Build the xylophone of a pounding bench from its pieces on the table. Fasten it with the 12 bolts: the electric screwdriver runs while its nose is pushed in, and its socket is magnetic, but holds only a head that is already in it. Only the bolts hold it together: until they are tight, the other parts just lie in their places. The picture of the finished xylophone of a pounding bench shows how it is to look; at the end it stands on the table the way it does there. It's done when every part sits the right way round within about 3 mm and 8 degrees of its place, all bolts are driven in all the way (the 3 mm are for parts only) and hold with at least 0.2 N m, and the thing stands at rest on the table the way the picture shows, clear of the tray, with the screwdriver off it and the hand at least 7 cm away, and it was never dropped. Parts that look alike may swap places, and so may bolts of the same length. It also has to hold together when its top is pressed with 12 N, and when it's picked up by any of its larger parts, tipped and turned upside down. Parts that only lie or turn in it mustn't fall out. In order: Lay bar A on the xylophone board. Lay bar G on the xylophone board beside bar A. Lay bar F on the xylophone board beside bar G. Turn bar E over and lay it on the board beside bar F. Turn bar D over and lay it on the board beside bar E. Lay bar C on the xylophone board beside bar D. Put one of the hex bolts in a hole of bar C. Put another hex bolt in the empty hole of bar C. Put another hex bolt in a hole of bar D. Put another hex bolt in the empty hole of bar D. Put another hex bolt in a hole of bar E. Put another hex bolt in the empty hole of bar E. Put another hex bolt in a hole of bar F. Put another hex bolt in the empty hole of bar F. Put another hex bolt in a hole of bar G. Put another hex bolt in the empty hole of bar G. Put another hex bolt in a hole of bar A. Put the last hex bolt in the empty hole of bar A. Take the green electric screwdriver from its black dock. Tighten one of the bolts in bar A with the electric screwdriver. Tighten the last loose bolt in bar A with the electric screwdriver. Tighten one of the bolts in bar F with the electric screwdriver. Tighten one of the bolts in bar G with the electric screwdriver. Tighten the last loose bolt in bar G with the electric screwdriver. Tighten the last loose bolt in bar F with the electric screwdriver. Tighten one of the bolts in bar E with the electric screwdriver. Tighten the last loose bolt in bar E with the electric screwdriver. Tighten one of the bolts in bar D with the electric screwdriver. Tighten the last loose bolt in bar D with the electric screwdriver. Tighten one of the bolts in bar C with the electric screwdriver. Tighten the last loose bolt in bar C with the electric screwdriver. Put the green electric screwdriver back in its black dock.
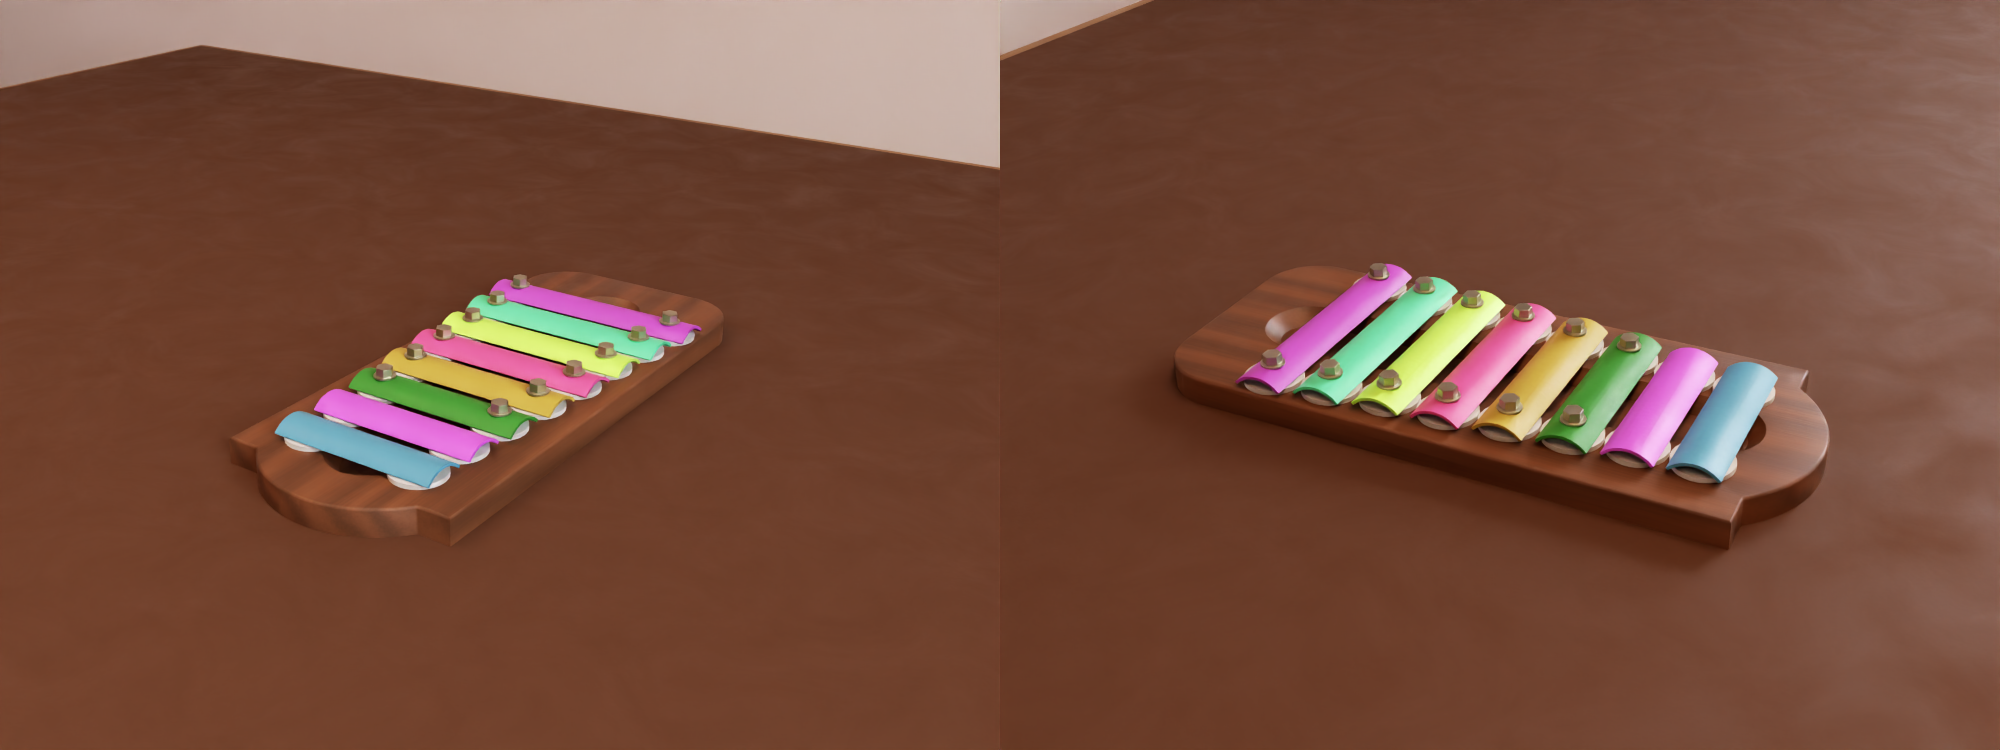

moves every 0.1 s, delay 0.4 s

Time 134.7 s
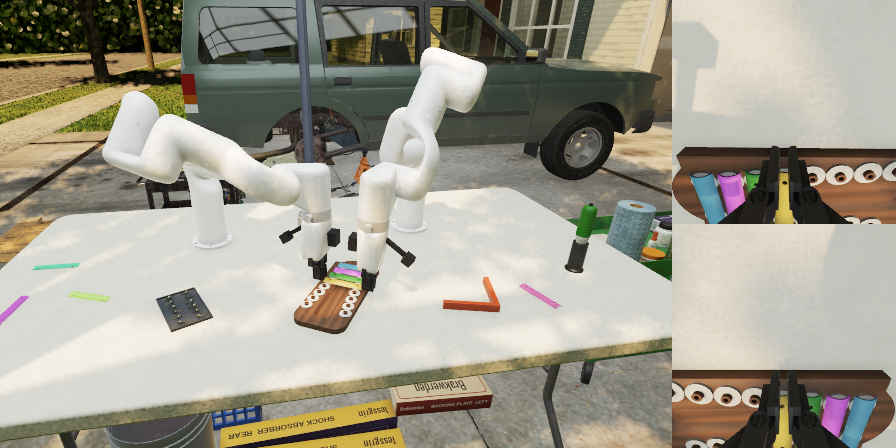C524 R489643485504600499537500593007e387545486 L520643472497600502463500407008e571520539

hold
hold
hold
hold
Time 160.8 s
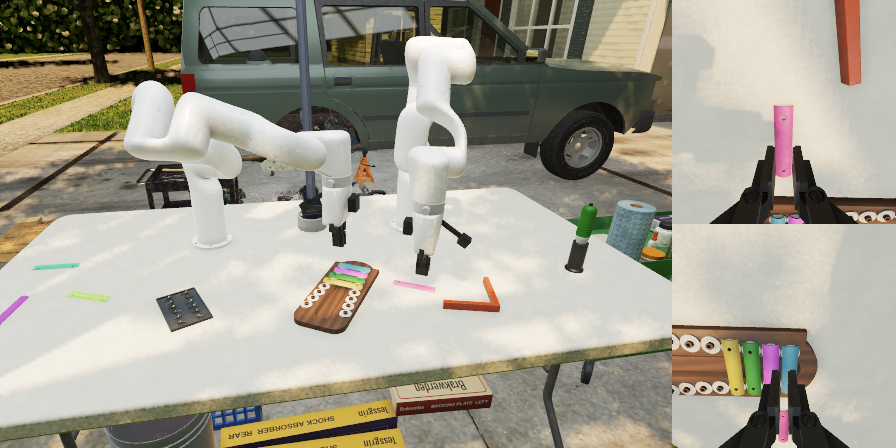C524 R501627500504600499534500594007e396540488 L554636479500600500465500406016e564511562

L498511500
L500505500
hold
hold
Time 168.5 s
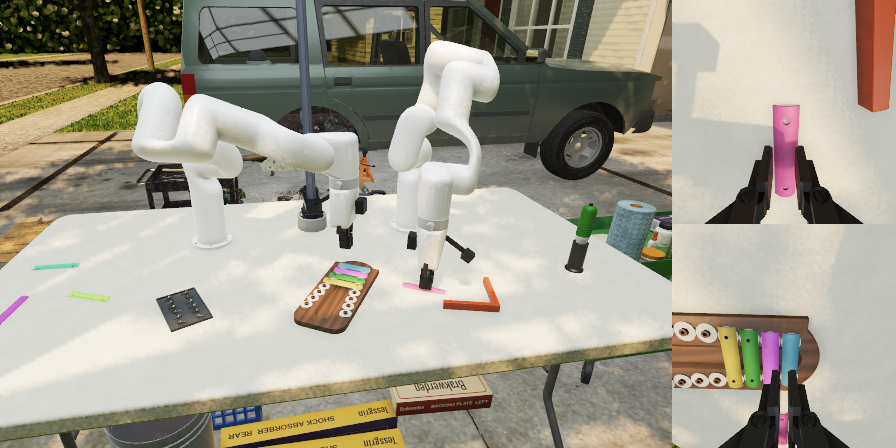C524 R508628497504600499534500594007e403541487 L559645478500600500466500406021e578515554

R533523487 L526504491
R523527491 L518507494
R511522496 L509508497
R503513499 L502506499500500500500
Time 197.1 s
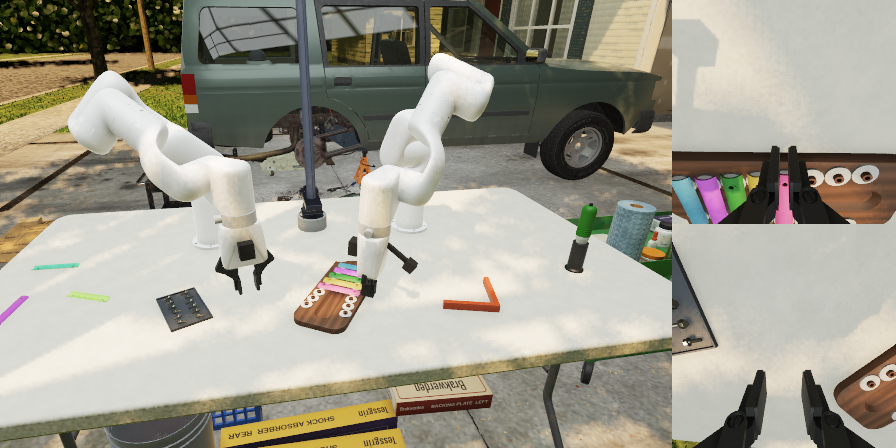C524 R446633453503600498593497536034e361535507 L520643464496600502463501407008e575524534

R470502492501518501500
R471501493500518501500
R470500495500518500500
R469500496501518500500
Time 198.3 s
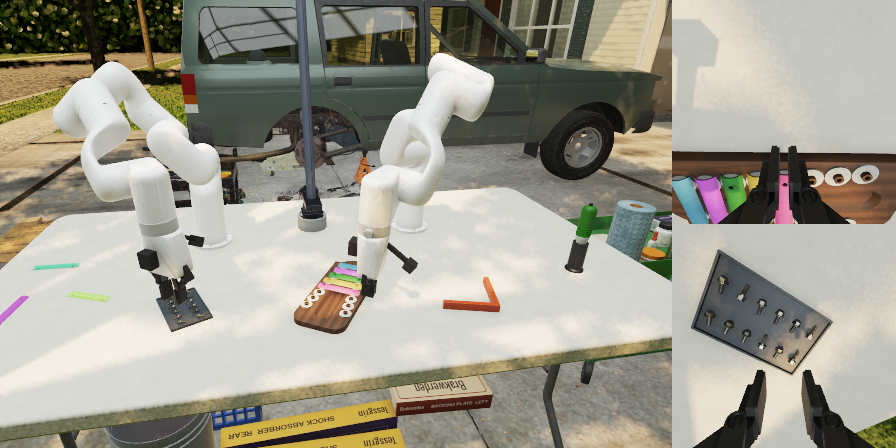C524 R407633445502600499589498454034e352531527 L520643464496600502463501407008e575524534

R469501505501518500500
R469502506500519500500e498498516
R469501508500518500500
R469500509500518501500
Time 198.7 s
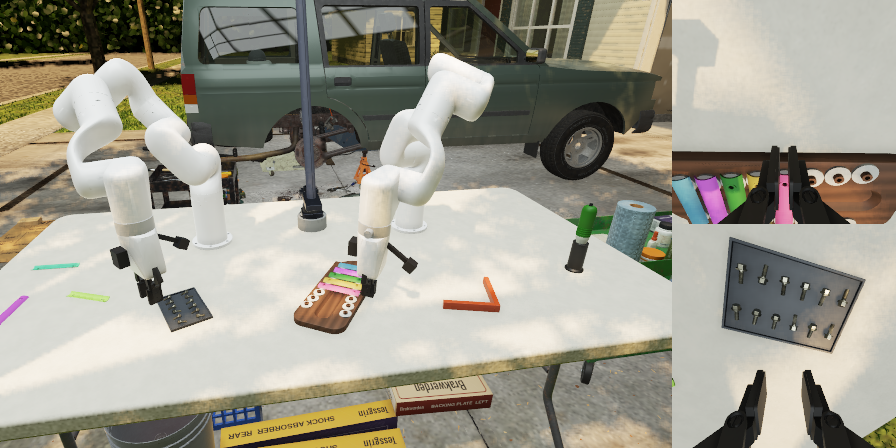C524 R393633446501600499573498432034e352529534 L520643464496600502463501407008e575524534

R470500510500518501500
R471502511501518500500
R469503511501518500500
R470503512500517500500
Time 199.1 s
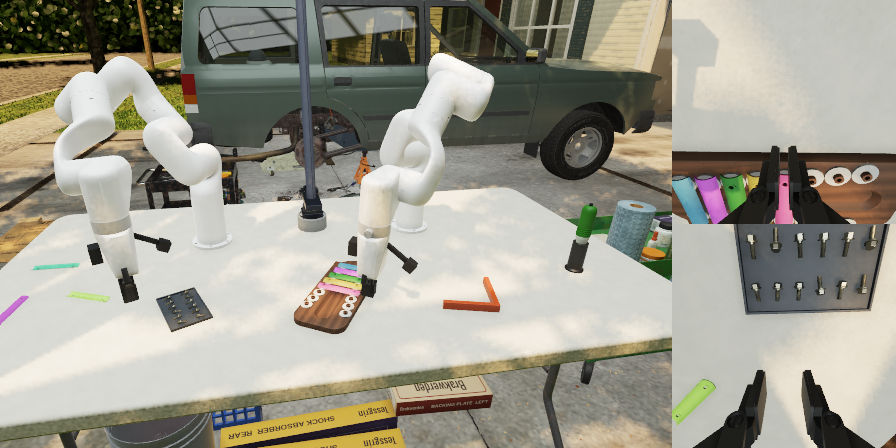C524 R379633449501600499551499414034e352528541 L520643464496600502463501407008e575524534

R468503514500518500500
R468502514500517500500
R467502515500518501500
R467504516501518501500
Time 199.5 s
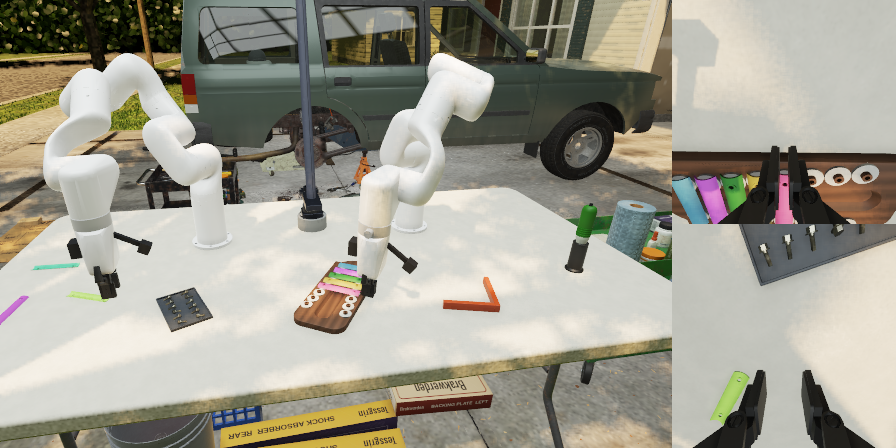C524 R366634454500600500525500403034e353526547 L520643464496600502463501407008e575524534

R472508515500516500500
R472514515500515500500
R481517512500511500500
R492514505
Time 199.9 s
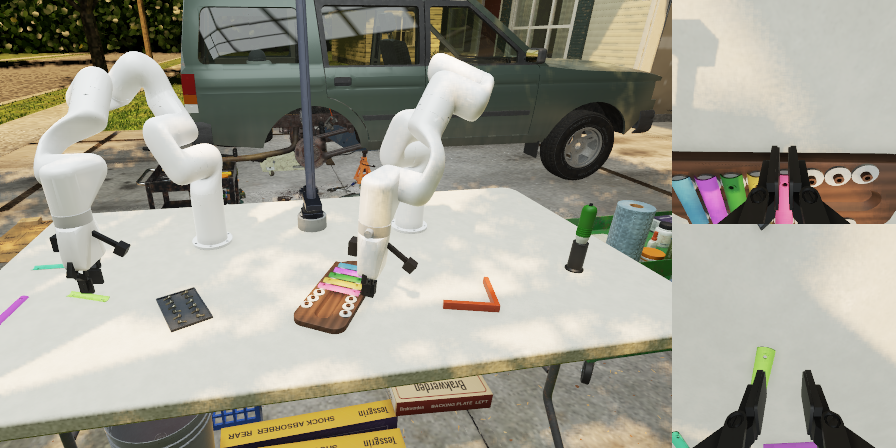C524 R352635461500600500498500400034e356524554 L520643464496600502463501407008e575524534

R498510502
R500504500500500500500
hold
hold
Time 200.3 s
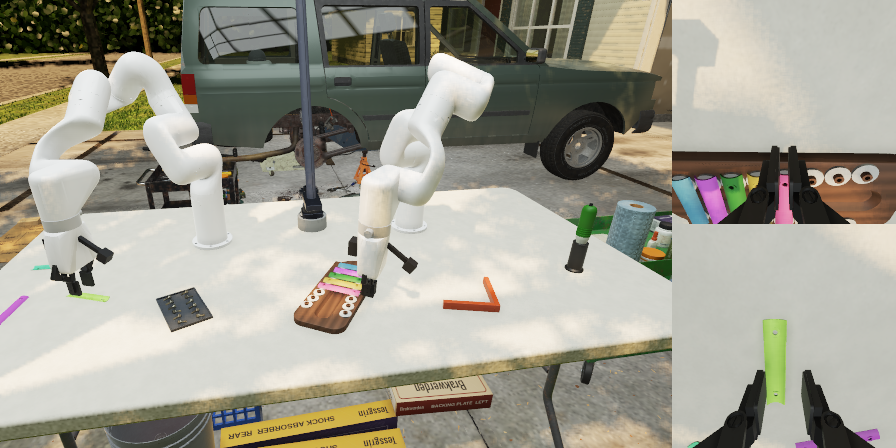C524 R342641466500600500479500402034e356525555 L520643464496600502463501407008e575524534

hold
hold
hold
hold
hold
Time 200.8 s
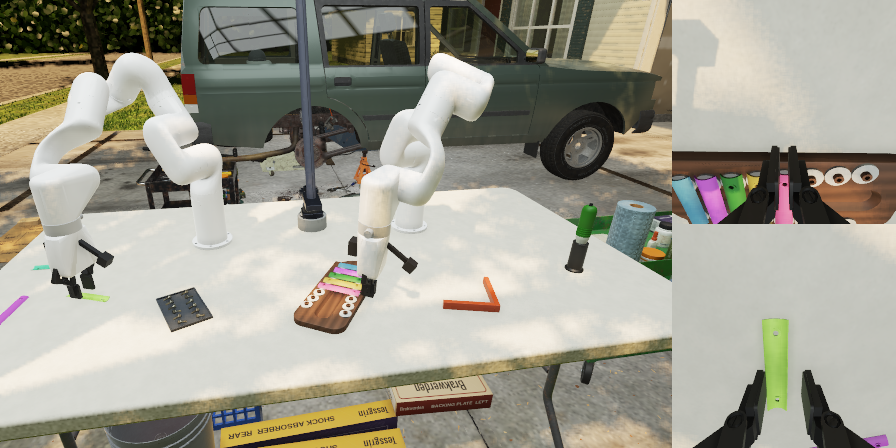C524 R342643467500600500478500402034e355525554 L520643464496600502463501407008e575524534

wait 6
R500501500
R500505500
R500509500500500501500
R500510500
R500508500
R500506500
R500503500
hold
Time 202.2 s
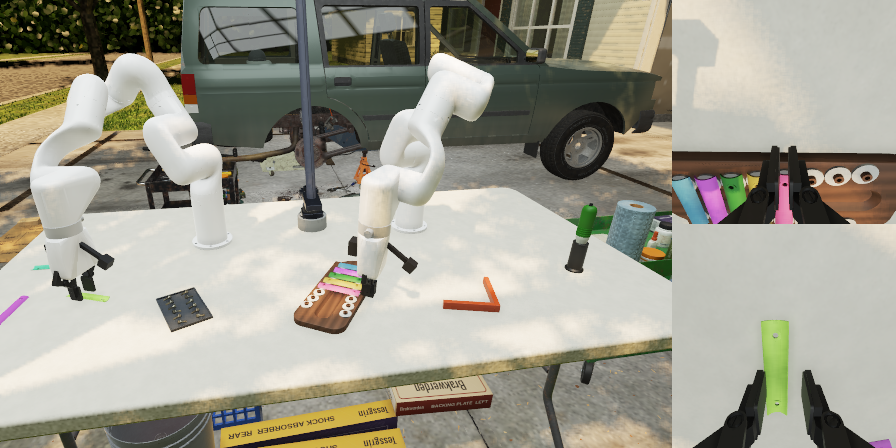C524 R342645467499600500478500402034e354526553 L520643464496600502463501407008e575524534

R500501500500500500466
hold
hold
hold
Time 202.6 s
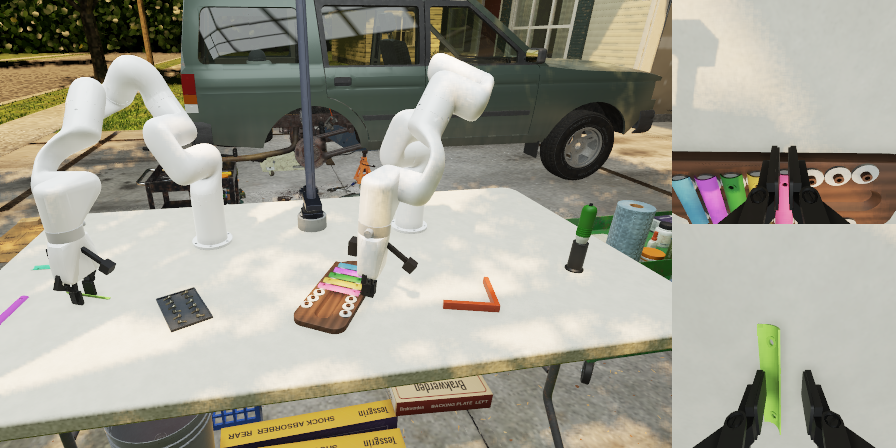C524 R342648467499600500478500402034e353527552 L520643464496600502463501407008e575524534

hold
hold
hold
hold
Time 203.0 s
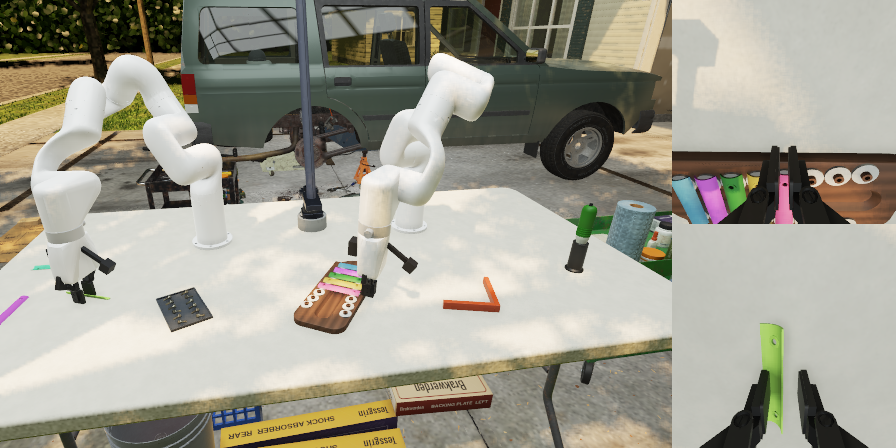C524 R342647467499600501478500402021e353526552 L520643464496600502463501407008e575524534

hold
hold
hold
hold
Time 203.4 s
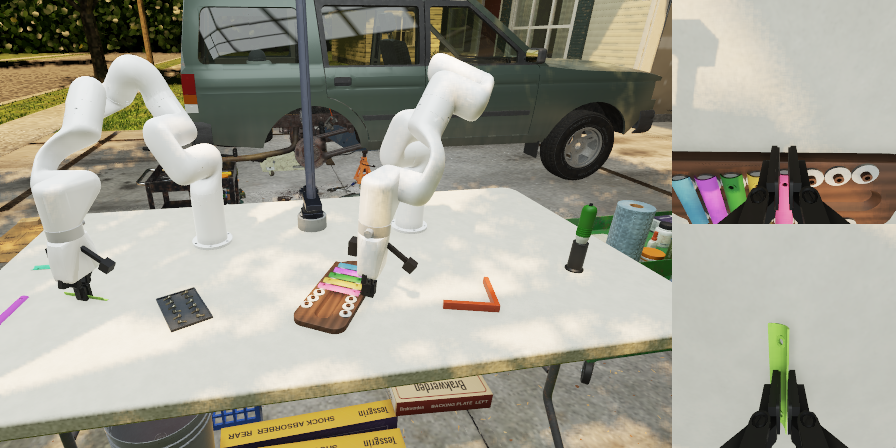C524 R342647467499600501479501402005e353526552 L520643464496600502463501407008e575524534

hold
hold
hold
hold
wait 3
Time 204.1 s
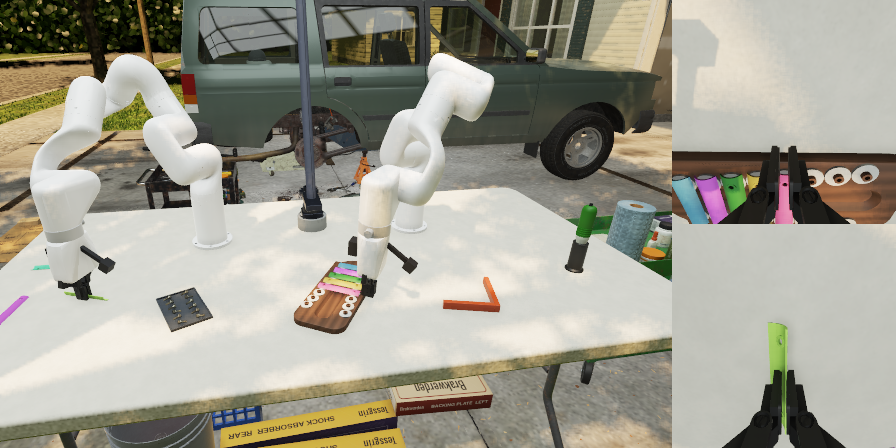C524 R342647467499600501479501402004e353526552 L520643464496600502463501407008e575524534

hold
hold
hold
hold
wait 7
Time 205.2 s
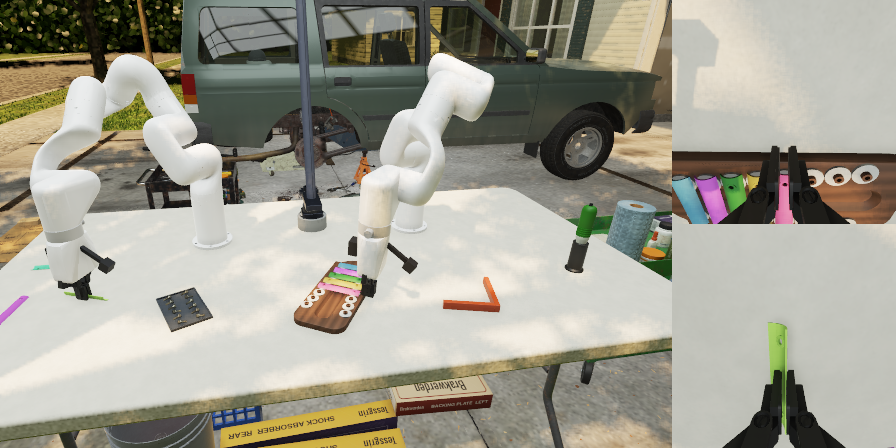C524 R342647467499600501479501402003e353526552 L520643464496600502463501407008e575524534

hold
hold
hold
hold
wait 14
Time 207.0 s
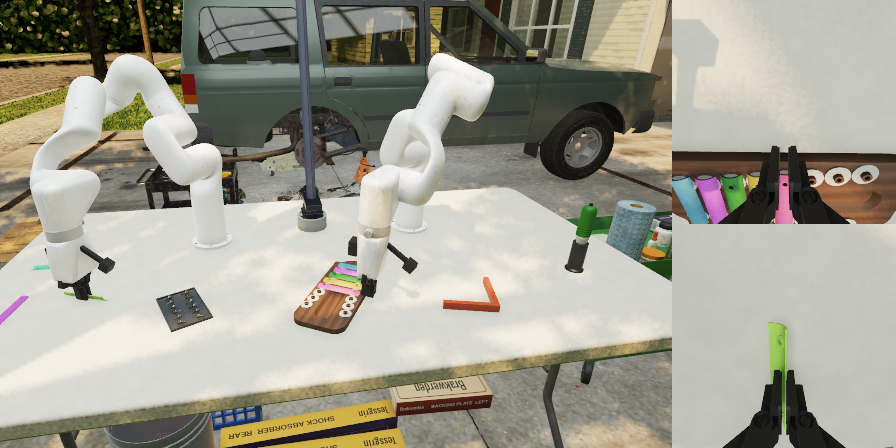C524 R342647466499600501479501402003e353526552 L520643464496600502463501407008e575524534

hold
hold
hold
hold
R501505501
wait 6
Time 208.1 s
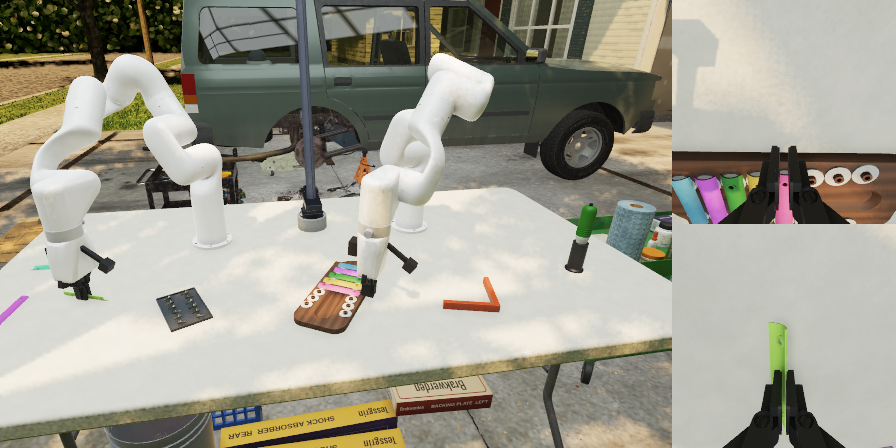C524 R342647466499600501479500402003e353526552 L520643464496600502463501407008e575524534

hold
hold
hold
hold
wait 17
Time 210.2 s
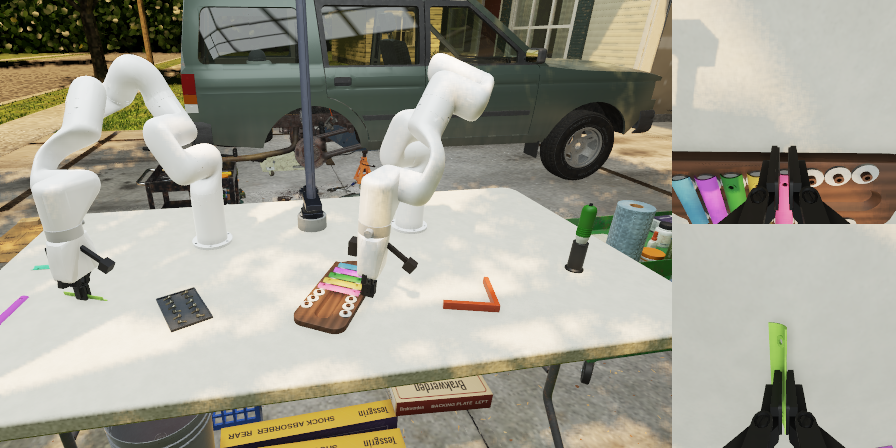C524 R342647466499600500479500402003e353526552 L520643464496600502463501407008e575524534

hold
R501505501
R501499501 L500498500
R502492500 L500494501
R504481498499502500500e509494509 L500490501
R506472499500504500500 L500487503500499500500e501494509
R513472499501510500500 L501484508500496500500
R522479499502514500500 L503484513500494500500
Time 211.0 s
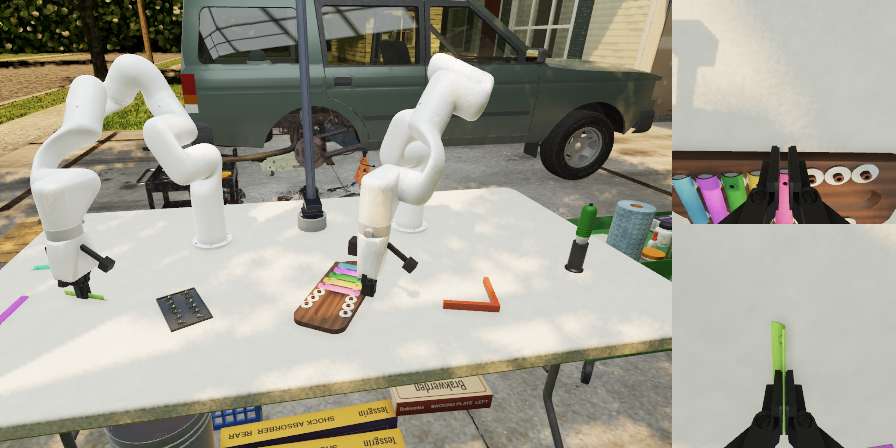C524 R342646467499600500478500402002e354526552 L520642464496600502463501407008e575524534

R528487500502516500500 L504487518500492500500
R528493501502518500500 L506491522500490500500
R528496500502518501500 L506491523500489500500
R527497500502518501500 L504491523500489500500
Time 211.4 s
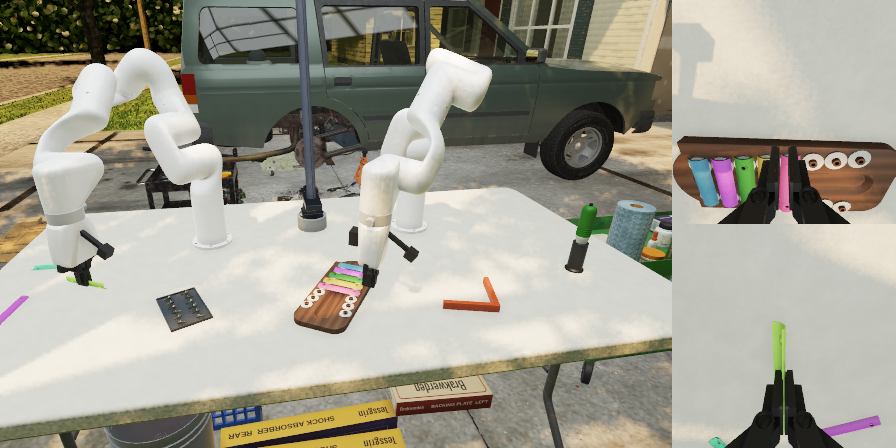C524 R347635466499600500468500405001e360522556 L520636467496600502467500405008e575521539

R529497500502518501500 L505492524501489500500
R527498500502517501500 L506494525501489500500
R529498501503517501500 L508496524501488500500e440500550
R529499503503517501500 L506496523500488500500
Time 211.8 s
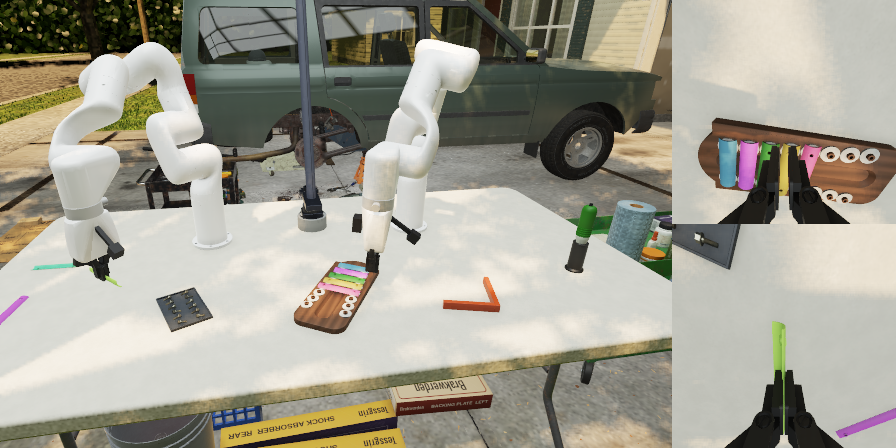C524 R359632466498600504443502418001e367517555 L523631476496600501482500402008e569514552

R529498502503517502500 L507495520500489500500
R528497501503518502500 L503496518500491500500
R527497501503517502500 L505498515500492500500
R525498503504517503500e514496492 L503498512501494501500
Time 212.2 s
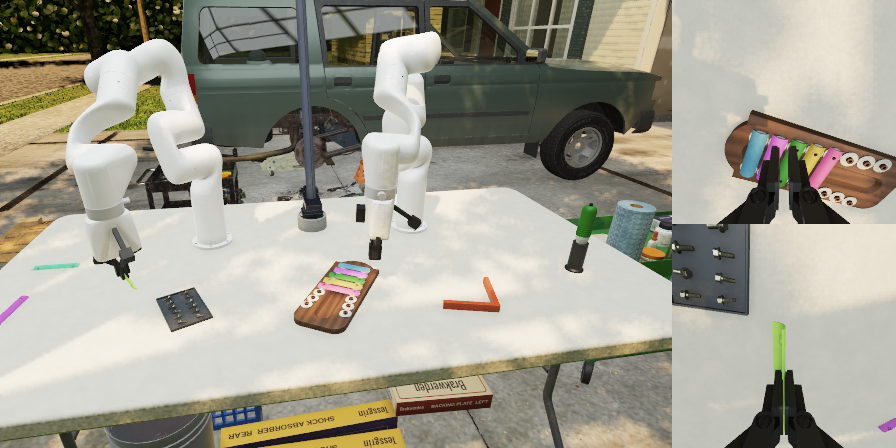C524 R372631466498600508423503436001e373515552 L526629487496600501500501400008e548511572

R526498503504517503500 L502498509501495501500
R526499502503517503500 L501498506500497500500
R525499503504517503500 L500499503
R525499504504517504500
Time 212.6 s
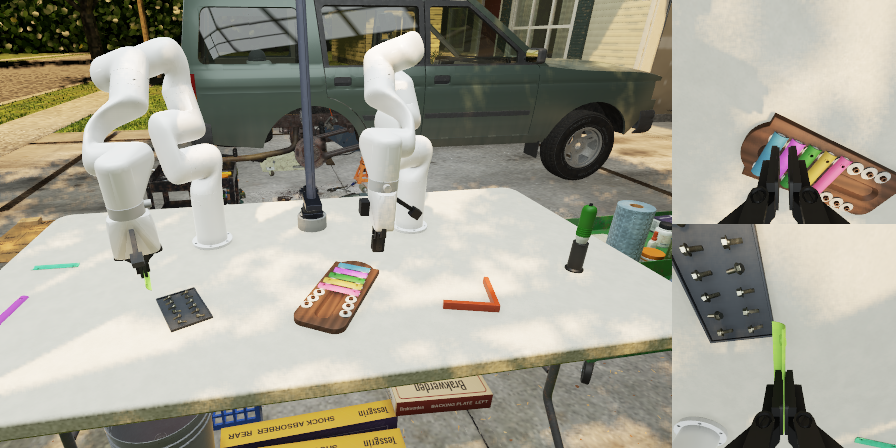C524 R384630467497599513409503459001e377513549 L528627494496600499513500401008e539514586

R525499505504517504500
R526500506504516505500e519497491 L500500500
R526500506505516505500
R525501507505516505500
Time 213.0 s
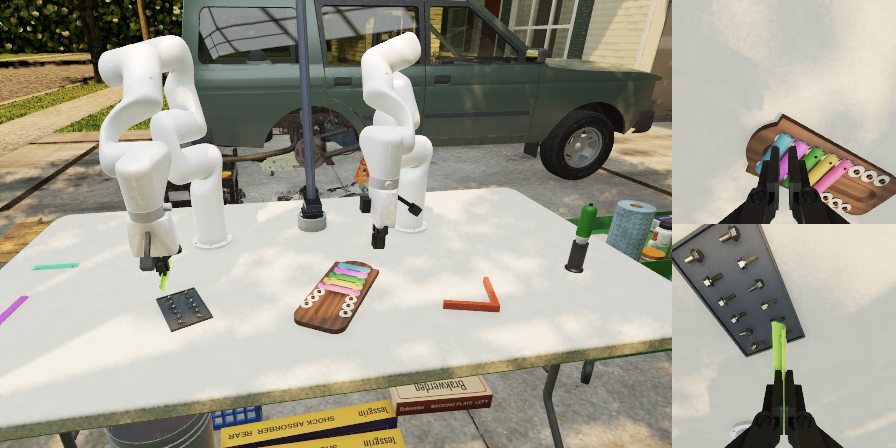C524 R395629468496598520401499485001e383511545 L528627497495600499517500401008e538515590

R525501507505517505500
R526500508505516506500
R525500510505515506500
R525501510505515507500
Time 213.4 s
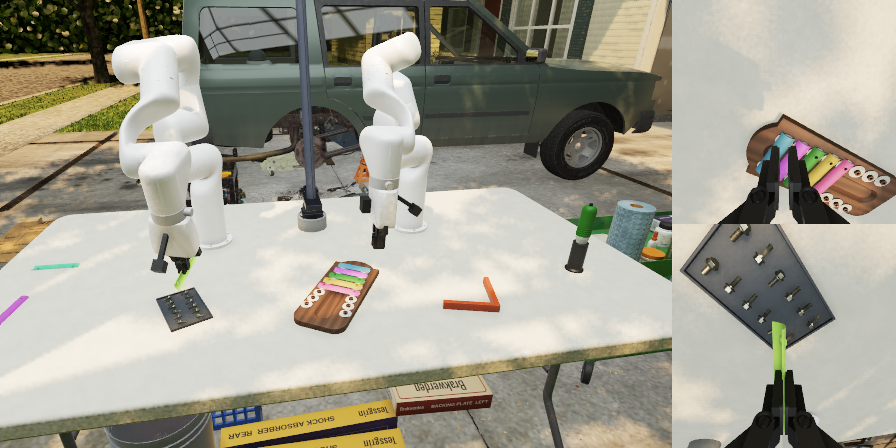C524 R407629470495596528401492510001e391510541 L528627497495600499517500401008e538515590

R525501510505516507500
R525501510505515507500
R523501509505515508500
R523502510506515508500
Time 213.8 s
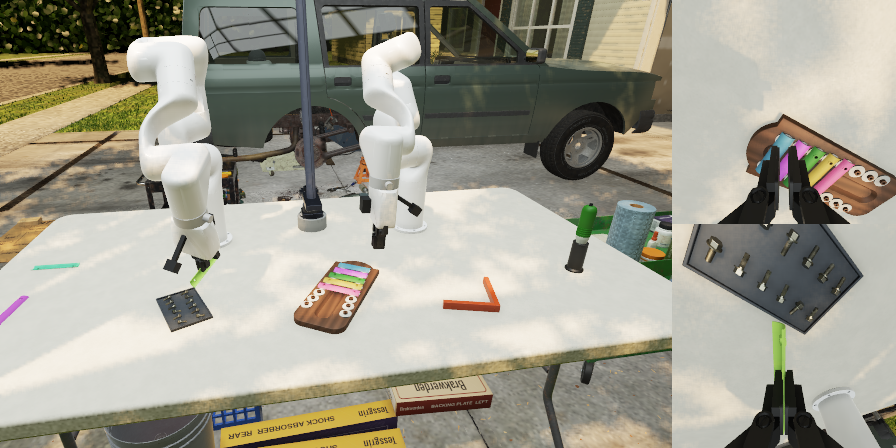C524 R418630474494593536407481533001e399510537 L528627497495600499517500401008e538515590

R523501510506515508500e521505493
R524501512506515509500
R523502511506514510500
R524502511506513510500
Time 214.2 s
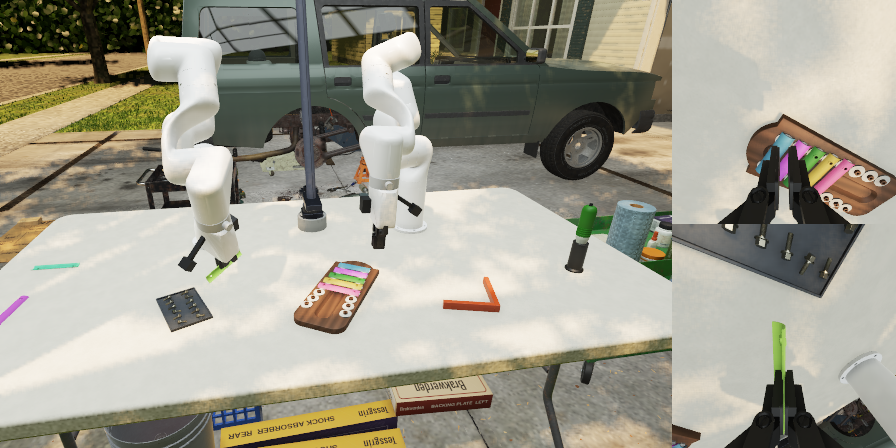C524 R429630479492589545421467551001e409511534 L528627497495600499517500401008e538515590

R523502511506513510500
R521502513506513510500
R521502513506513511500e519510494
R522503513507513512500
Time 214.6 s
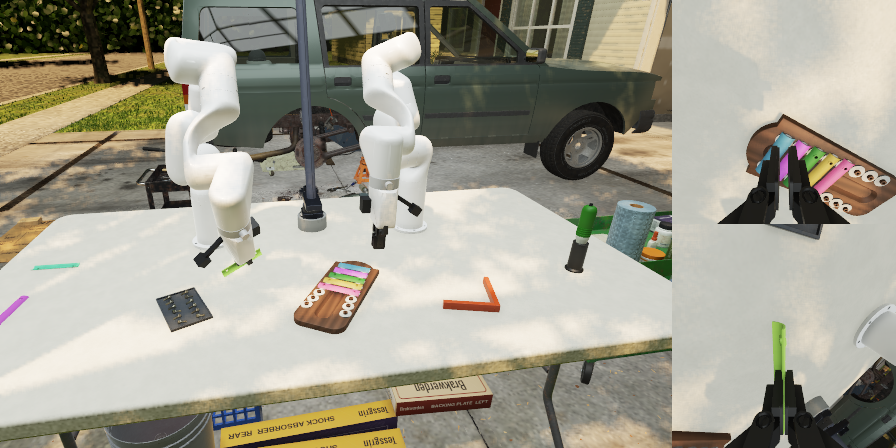C524 R439631483490583555440451563001e419514531 L528627497495600499517500401008e538515590

R521505512507512512500
R520509511506511511500
R518516510505510510500e522516491
R515523511505508508500
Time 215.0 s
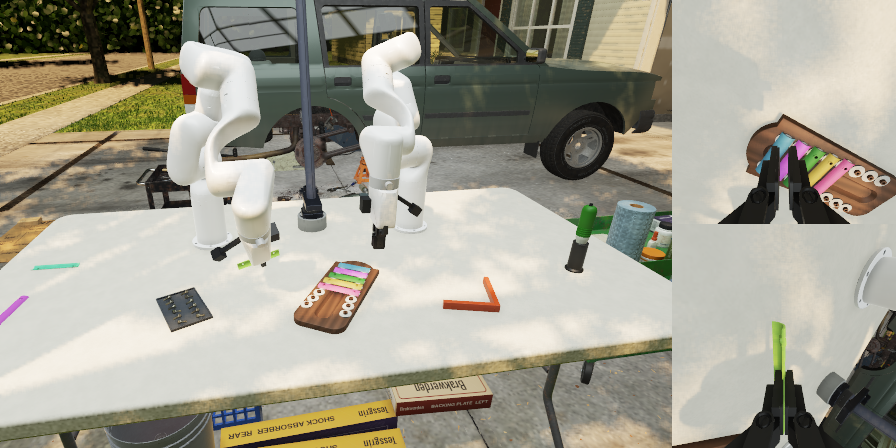C524 R449632489489576564462437568001e429518529 L528627497495600499517500401008e538515590

R508520506503504504500
R503515502501502502500
R501508499
hold
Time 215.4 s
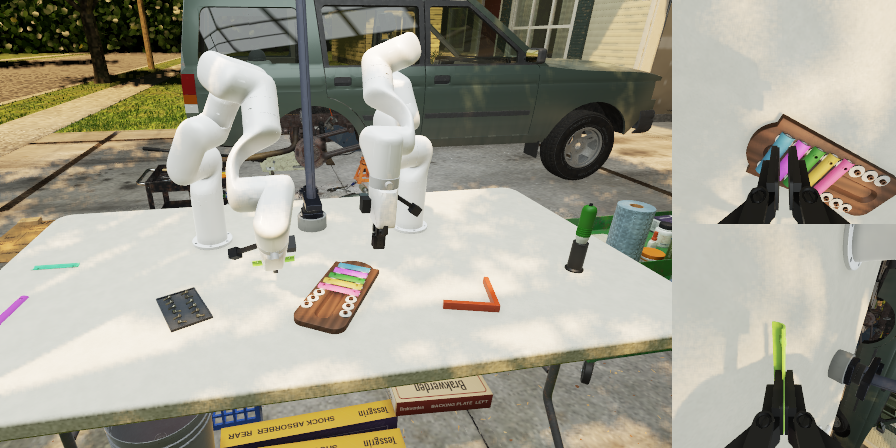C524 R458637494487568572484427566001e439525526 L528627497495600499517500401008e538515590

hold
hold
hold
R500501500
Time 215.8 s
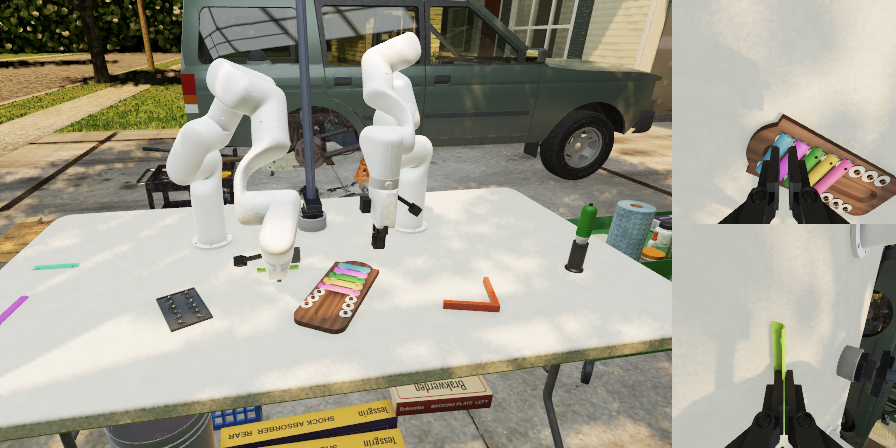C524 R460643495488566574489425565001e445530523 L528627497495600499517500401008e538515590

R500503500
R500505501
R500505500
R500504500496500499514
R500501499489500498508e486484514
R500498500484500497514
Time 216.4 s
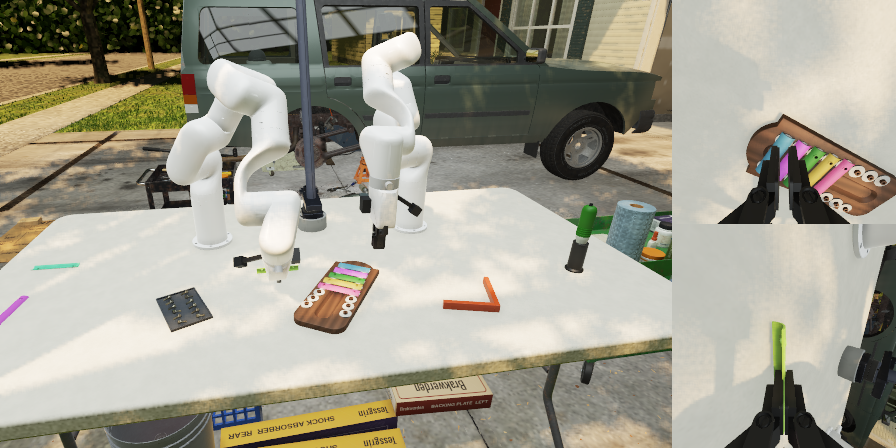C524 R460644495488566574488425565001e445530523 L528627497495600499517500401008e538515590

R499498501482500497500
R499499502482499497513
R499500502481500497500
R499502502481500497518
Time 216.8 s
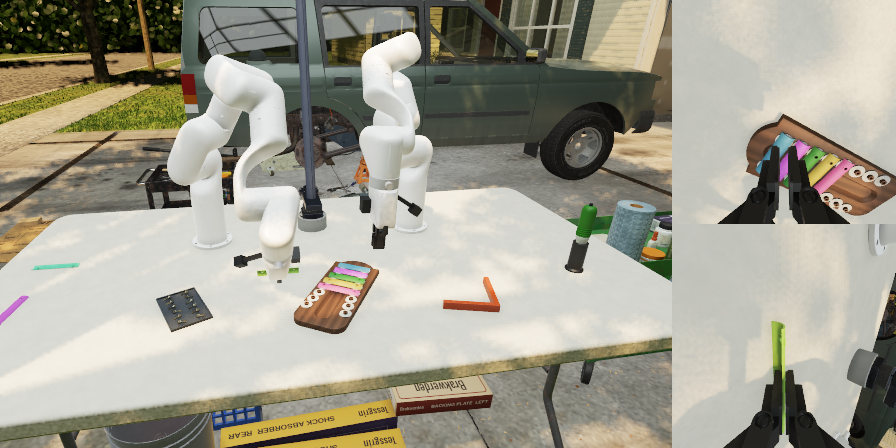C524 R460645495489574566487433573008e443527526 L528627497495600499517500401008e538515590

R499503503481500497500
R499503503481500497514
R500504503482500497500
R501504502482499497506
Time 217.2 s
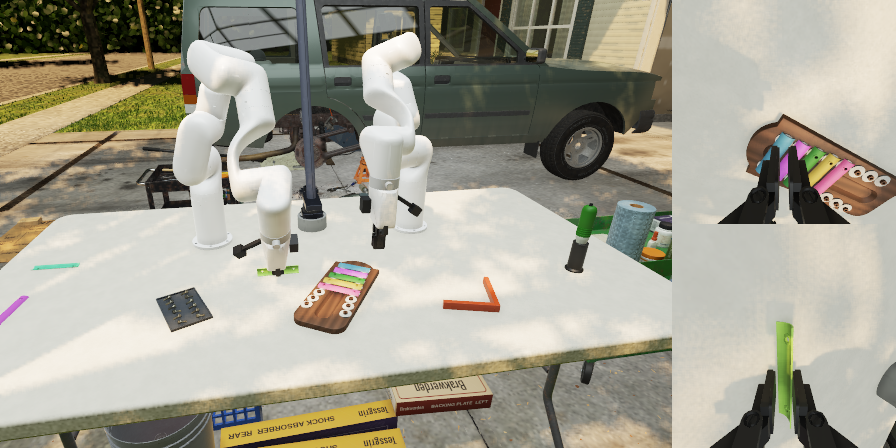C524 R459645495493589544485455588020e431517536 L528627497495600499517500401008e538515590

R500505502481499497500
R501505503484500496500
R502503502492500497500
hold
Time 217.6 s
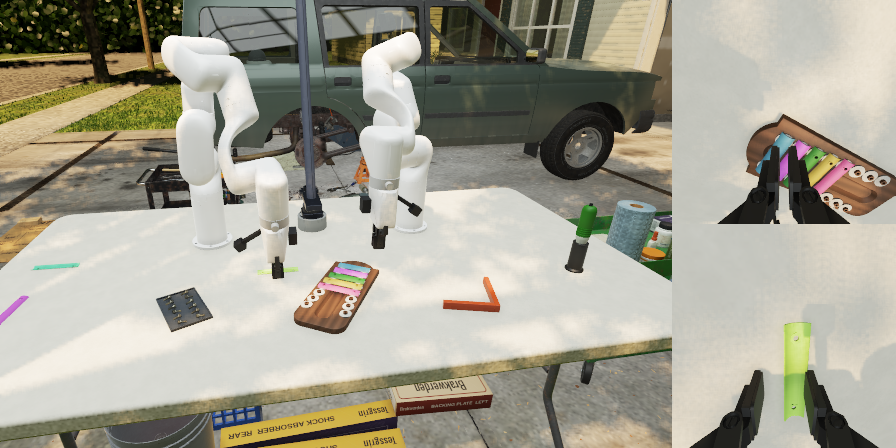C524 R459646496497598518483481597040e414511540 L528627497495600499517500401008e538515590

R500500500
hold
hold
hold
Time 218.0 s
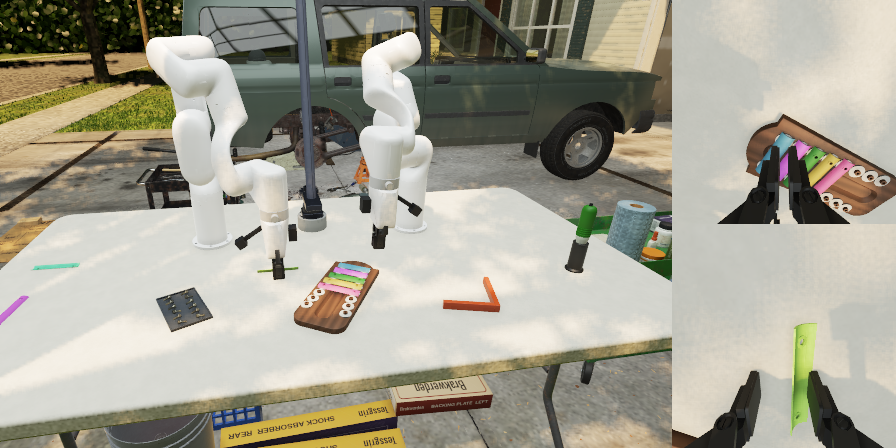C524 R460648497501600500482500598044e405510538 L528627497495600499517500401008e538515590

hold
hold
hold
hold
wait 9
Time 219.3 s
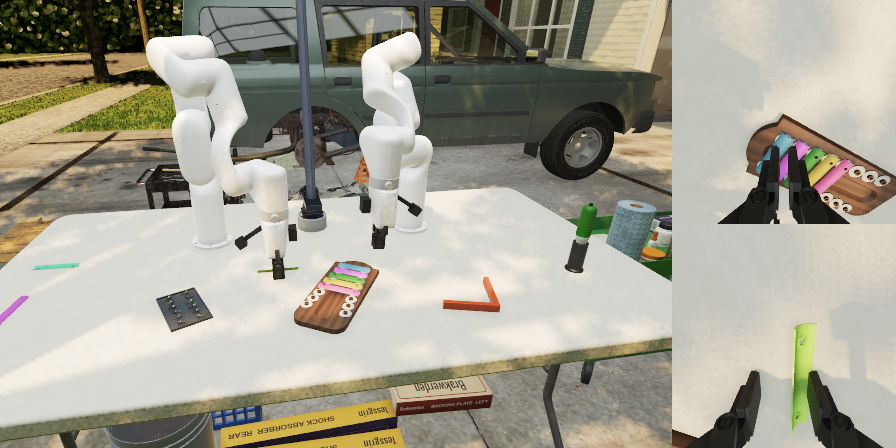C524 R459648497501600500483500598044e405510538 L528627497495600499517500401008e538515590

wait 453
R500500500500500500460
R500500500500500500460
R500500500500500500460
R500500499500500500461
hold
R500501499499500500500
hold
hold
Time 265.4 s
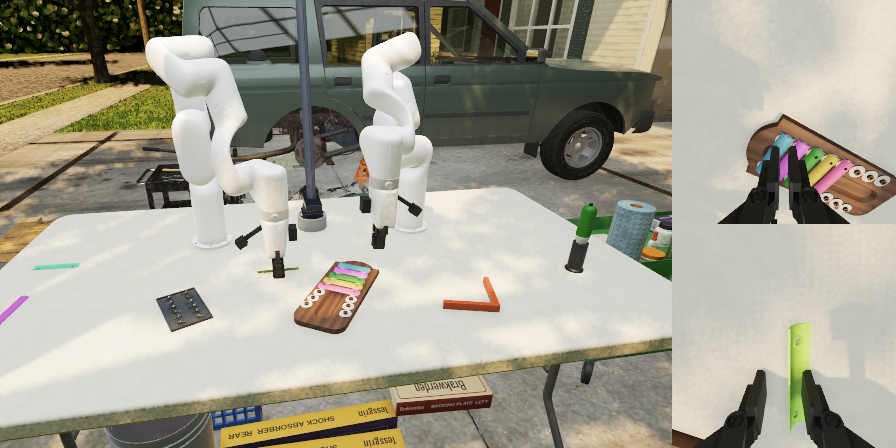C524 R459648497501600501483499598029e405510538 L528627497495600499517500401008e538515590

hold
hold
hold
hold
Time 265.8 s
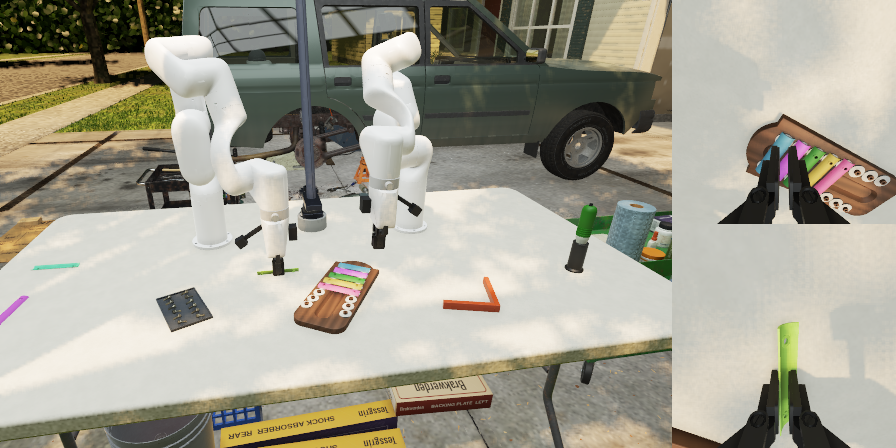C524 R459647497500600501482499598007e404510538 L528627497495600499517500401008e538515590

hold
hold
hold
hold
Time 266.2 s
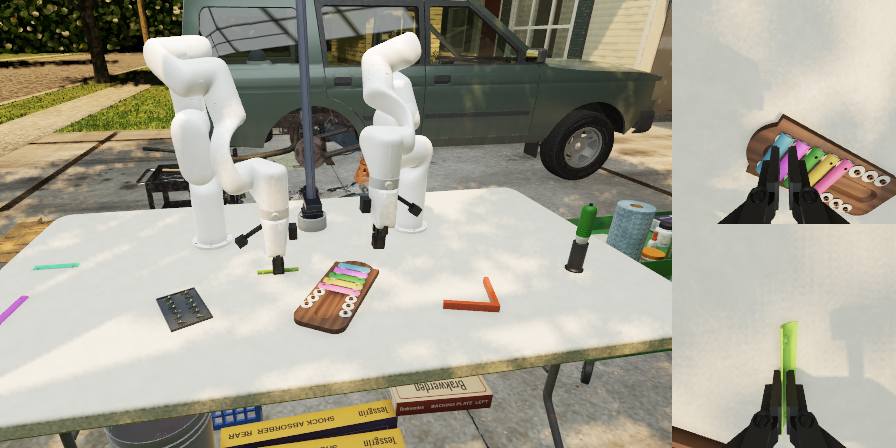C524 R459647497500600501482499598004e403510538 L528627497495600499517500401008e538515590

hold
hold
hold
hold
hold
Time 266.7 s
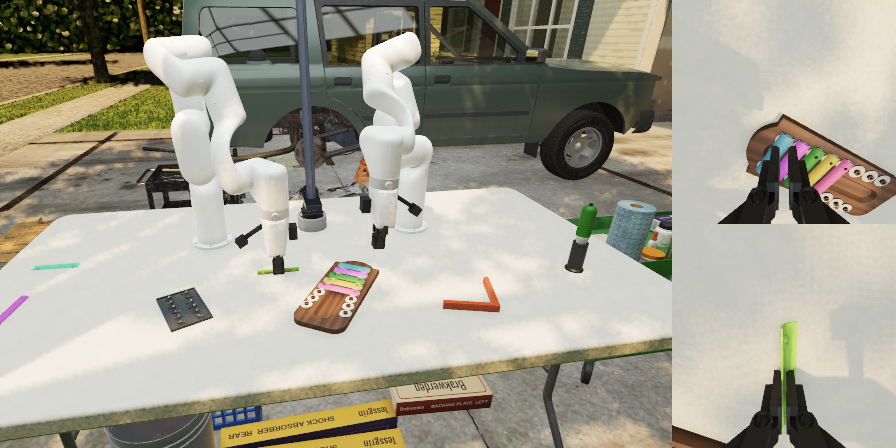C524 R460647497500600501482499598004e404510538 L528627497495600499517500401008e538515590

hold
hold
hold
hold
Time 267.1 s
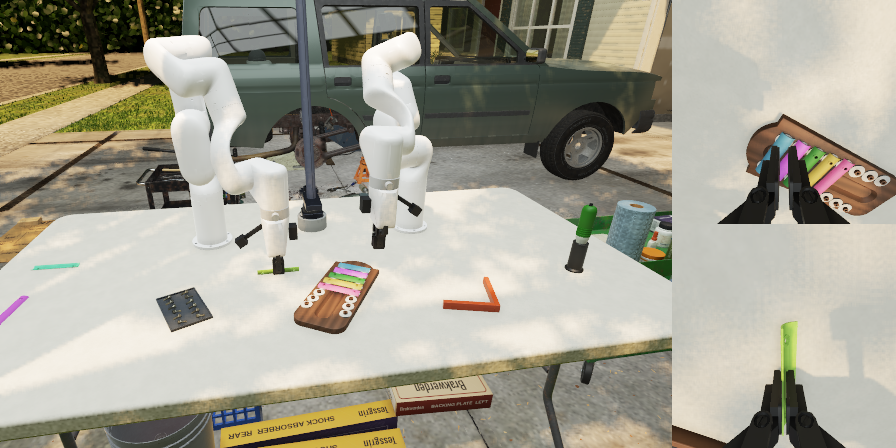C524 R460647497500600501482499598003e403510538 L528627497495600499517500401008e538515590

hold
hold
hold
hold
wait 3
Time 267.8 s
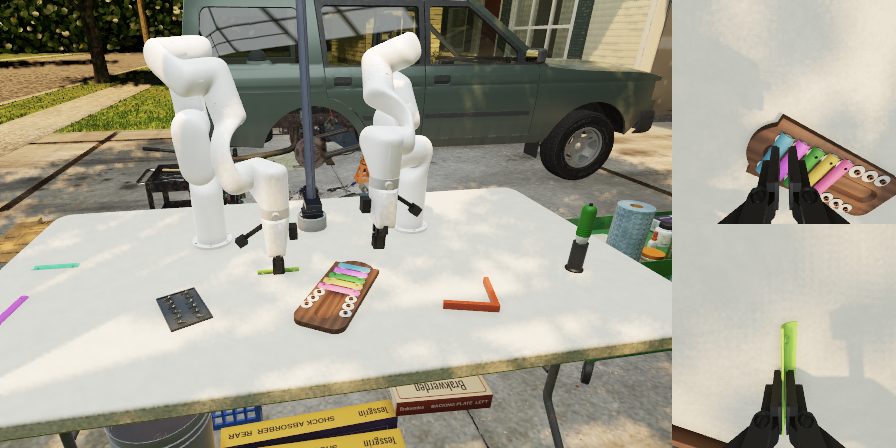C524 R460647497500600501482499598003e404510538 L528627497495600499517500401008e538515590

hold
hold
hold
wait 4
R498505501
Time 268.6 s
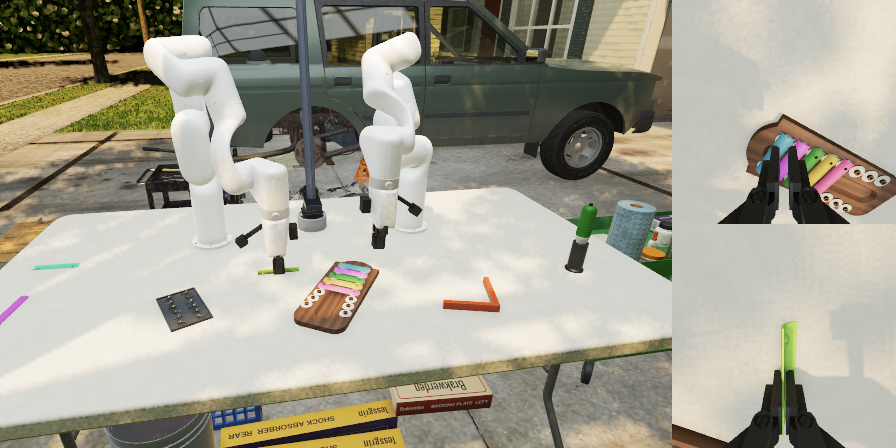C524 R460647497500600501482499598003e404510538 L528627497495600499517500401008e538515590

hold
hold
hold
hold
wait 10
